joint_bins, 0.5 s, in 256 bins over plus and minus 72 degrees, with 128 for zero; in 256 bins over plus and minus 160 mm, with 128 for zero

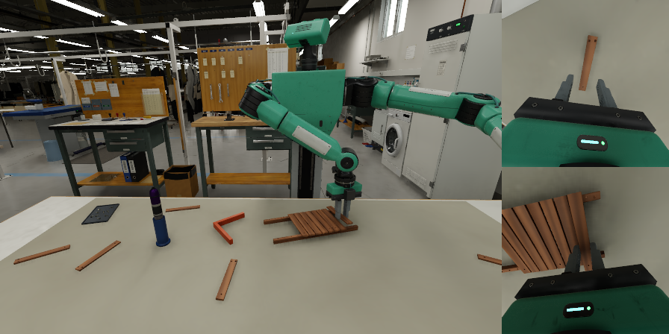R joints 91 -12 -121 79 -85 59 -119, 492 176 44, 2 1 -100, -49 87 0, 20. L joints 69 68 -84 70 87 -74 76, 591 617 76, 0 0 -100, 96 -29 0, 46. Torso joints 647. Base. Camera 1326 107 515, -90 -29 -33, -30 95 -4

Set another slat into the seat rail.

125 129 131 128 124 131 127 36 130 128 126 129 129 128 128 108 124 128 128 128
